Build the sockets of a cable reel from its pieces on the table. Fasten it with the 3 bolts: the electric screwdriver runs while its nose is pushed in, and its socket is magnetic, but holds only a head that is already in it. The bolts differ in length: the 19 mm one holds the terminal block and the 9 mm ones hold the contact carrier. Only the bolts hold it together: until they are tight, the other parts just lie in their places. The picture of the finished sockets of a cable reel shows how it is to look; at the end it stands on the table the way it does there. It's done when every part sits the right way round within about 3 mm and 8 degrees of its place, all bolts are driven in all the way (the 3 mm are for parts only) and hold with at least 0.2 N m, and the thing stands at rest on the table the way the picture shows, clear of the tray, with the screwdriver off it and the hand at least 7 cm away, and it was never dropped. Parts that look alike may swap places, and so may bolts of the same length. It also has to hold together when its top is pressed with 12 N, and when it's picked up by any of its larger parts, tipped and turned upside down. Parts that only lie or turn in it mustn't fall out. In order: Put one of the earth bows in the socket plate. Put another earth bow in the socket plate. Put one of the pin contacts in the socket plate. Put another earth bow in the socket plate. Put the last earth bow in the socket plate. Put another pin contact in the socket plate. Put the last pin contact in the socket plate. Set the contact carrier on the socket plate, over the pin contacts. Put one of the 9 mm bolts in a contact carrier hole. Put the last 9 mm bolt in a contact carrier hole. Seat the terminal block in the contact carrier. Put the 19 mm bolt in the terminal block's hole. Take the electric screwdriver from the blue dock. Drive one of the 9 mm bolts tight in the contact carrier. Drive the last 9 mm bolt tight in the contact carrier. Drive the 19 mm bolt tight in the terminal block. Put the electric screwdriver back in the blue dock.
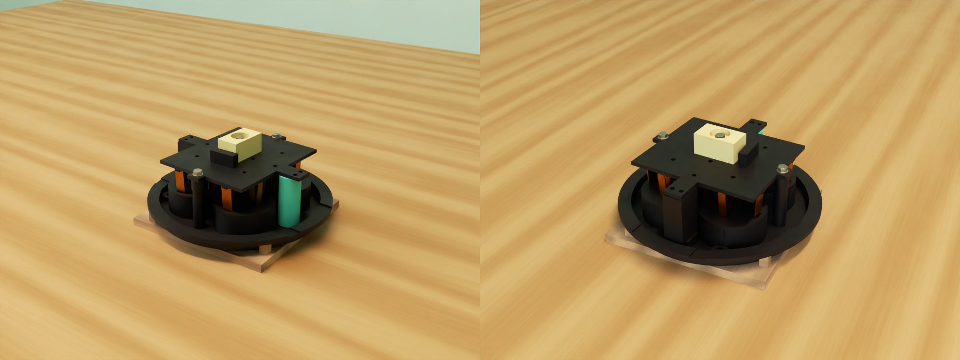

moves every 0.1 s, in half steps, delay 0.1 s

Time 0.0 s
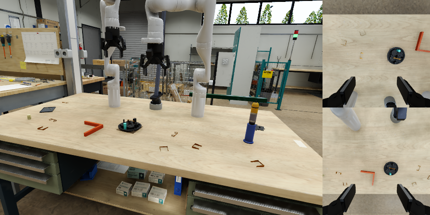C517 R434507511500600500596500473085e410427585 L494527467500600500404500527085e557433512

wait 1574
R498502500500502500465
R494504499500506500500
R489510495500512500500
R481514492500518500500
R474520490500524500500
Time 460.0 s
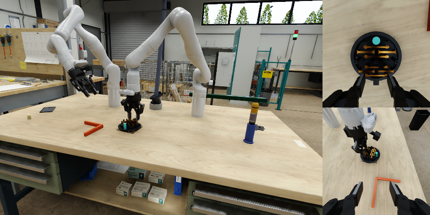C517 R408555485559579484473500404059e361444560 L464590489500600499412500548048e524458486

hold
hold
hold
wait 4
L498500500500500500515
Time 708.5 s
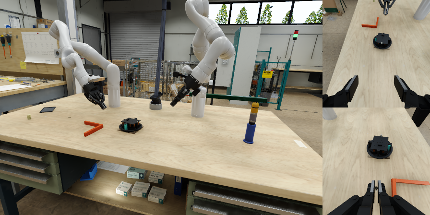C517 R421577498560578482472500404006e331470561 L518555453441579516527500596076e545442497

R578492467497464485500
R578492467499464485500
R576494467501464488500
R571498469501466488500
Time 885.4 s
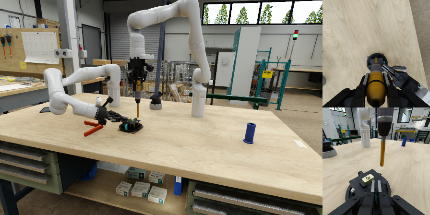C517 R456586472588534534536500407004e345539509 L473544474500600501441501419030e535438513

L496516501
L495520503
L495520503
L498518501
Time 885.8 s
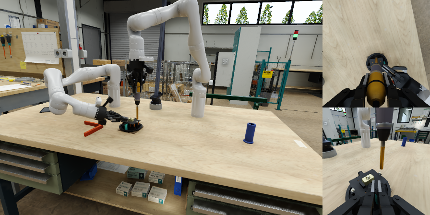C517 R456586472588534534536500407004e345539509 L472547474500600501441501419030e534439512

L498514501
L500510500
L498506500
hold
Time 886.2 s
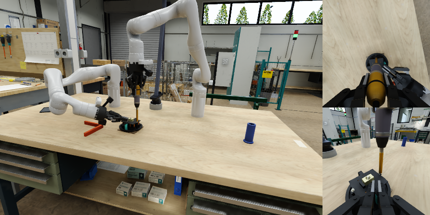C517 R456586472588534534536500407004e345539509 L471550474500600501441501419030e533439511

hold
L501504502
L501504504
L499504504
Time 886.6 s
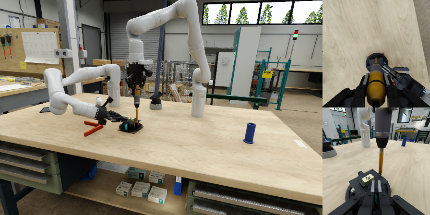C517 R456586472588534534536500407004e345539509 L471550474500600501441501419030e533439511

L499506506500500500500
L501506506
L501504506
hold
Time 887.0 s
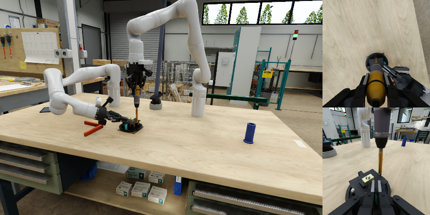C517 R456586472588534534536500407004e345539509 L471550475500600500442500419030e533439512

hold
hold
L500506500
hold
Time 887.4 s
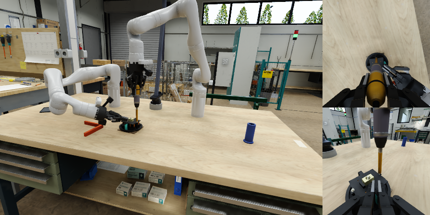C517 R456586472588534534536500407004e345539509 L471550475500600500441500419030e533439512

hold
hold
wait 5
L502504500
L504504501
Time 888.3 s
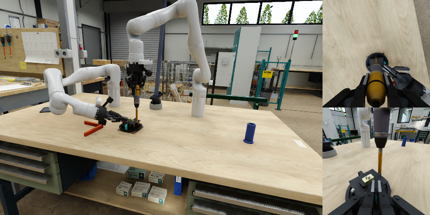C517 R456586472588534534536500407004e345539509 L471550475500600500441500419030e533439512

hold
hold
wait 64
L501498502
L502490500
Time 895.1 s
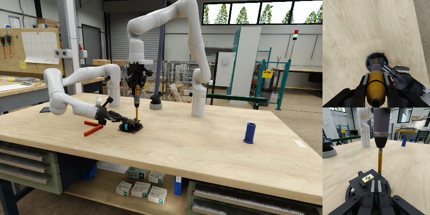C517 R456586472588534534536500407004e345539509 L471550475500600500441500419030e534439512

L502478499
L503468497
L505472495
L505480495
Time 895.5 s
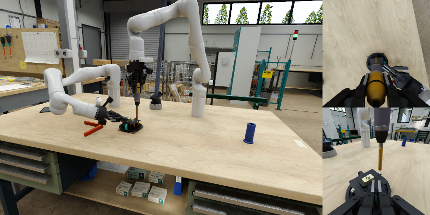C517 R456586472588534534536500407004e345539509 L472546475500600500441500419030e535438513

L505488497
hold
hold
hold
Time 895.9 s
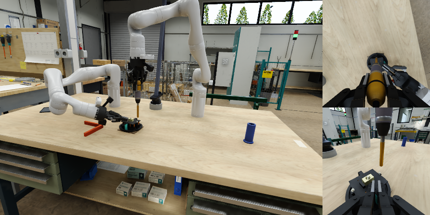C517 R456586472588534534536500407004e345539509 L473544474500600500441500419030e536438513

hold
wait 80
L500500500
L498506500
L496512501
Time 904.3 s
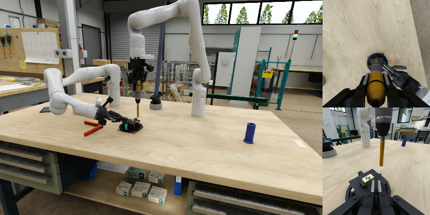C517 R456586472588534534536500407004e345539509 L473544474500600500441500419030e536438513

L496518501
L496520499
L498520500
L500516500
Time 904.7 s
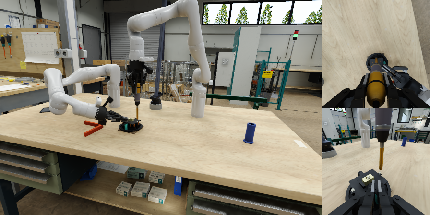C517 R456586472588534534536500407004e345539509 L472547474500600500441500419030e534439512

L500510500
L500506500
L500506500
hold
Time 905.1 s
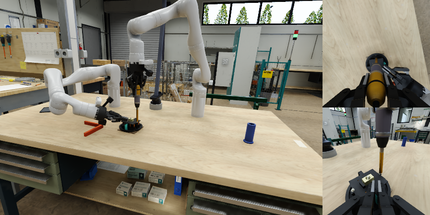C517 R456586472588534534536500407004e345539509 L472550474500600500441500419030e534439511

L500506502
L499504504
L499504504
L499504506
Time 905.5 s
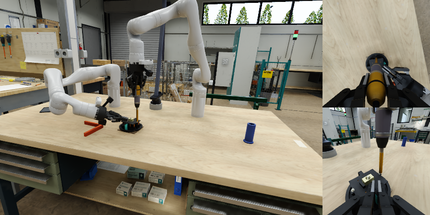C517 R456586472588534534536500407004e345539509 L472550474500600500442500419030e533439511

L499506506
L498506508
hold
hold
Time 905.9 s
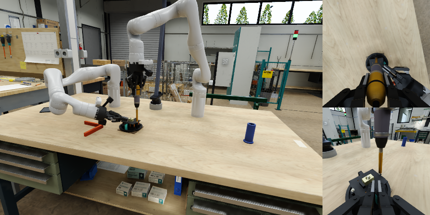C517 R456586472588534534536500407004e345539509 L471550475500600500442500419030e533439512

L500506502
L500506500
hold
hold
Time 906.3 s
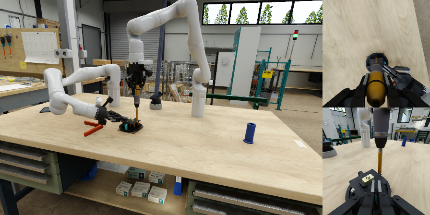C517 R456586472588534534536500407004e345539509 L471550475500600500441500419030e533439512

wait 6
L501504502
hold
hold
L501506502
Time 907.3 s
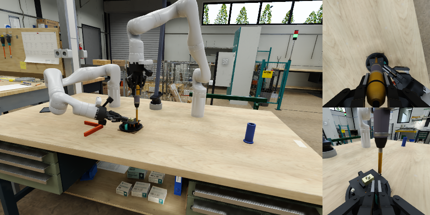C517 R456586472588534534536500407004e345539509 L471550475500600500441500419030e534439512

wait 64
L501504502
L501498502
L502490500
L500478498
L503468495
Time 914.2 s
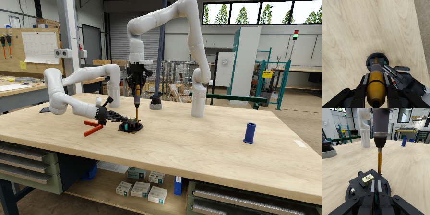C517 R456586472588534534536500407004e345539509 L472550475500600500441501419030e534439512

L505472495
L507480496
L505488497
hold
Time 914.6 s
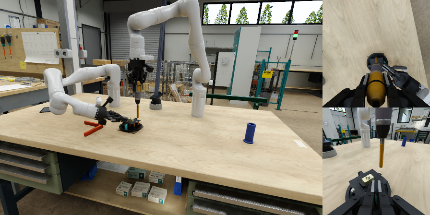C517 R456586472588534534536500407004e345539509 L472544474500600500441500419030e536438513

hold
hold
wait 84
L500500500
L498506501
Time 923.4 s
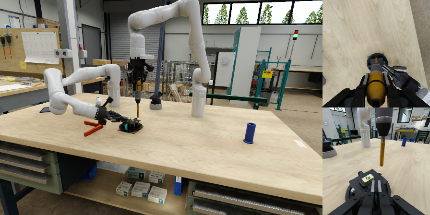C517 R456586472588534534536500407004e345539509 L473544474500600500442500419030e536438513

L494514501
L491520502
L494520501
L496518501
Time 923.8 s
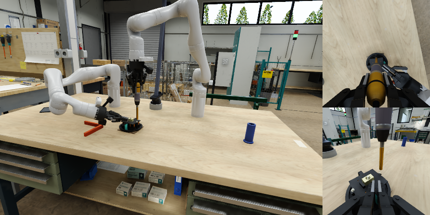C517 R456586472588534534536500407004e345539509 L471547474500600500442500419030e534439512

L500514500
L500510500
L499506498
hold
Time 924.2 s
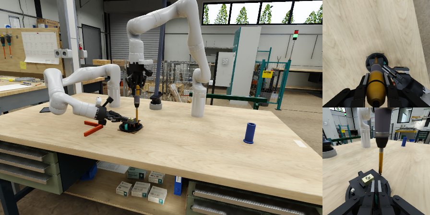C517 R456586472588534534536500407004e345539509 L471550474500600500441500419030e533439511

L500506500
L501506502
L501504504
L501504506
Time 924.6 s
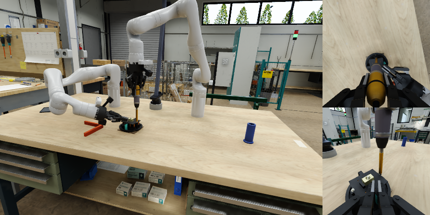C517 R456586472588534534536500407004e345539509 L471550474500600500442500419030e533439511

L501506506
L503506507
L503506507
hold
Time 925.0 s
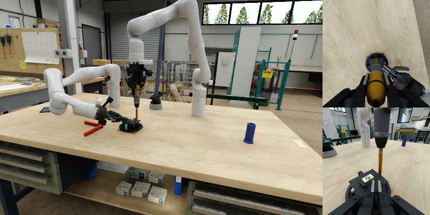C517 R456586472588534534536500407004e345539509 L471550475500600500441500419030e534439512

hold
hold
L500502500
hold
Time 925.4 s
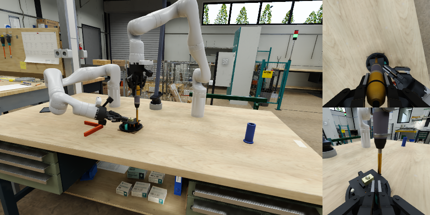C517 R456586472588534534536500407004e345539509 L471550475500600500442500419030e534439512

hold
hold
hold
hold
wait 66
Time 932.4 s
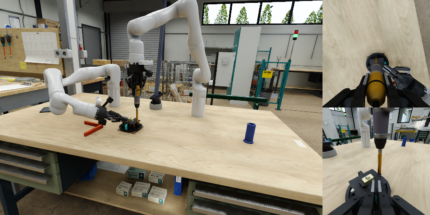C517 R456586472588534534536500407004e345539509 L471550475500600500441500419030e534439512

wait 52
R500504500
R500508500
R500510500
R500508500
R500508500
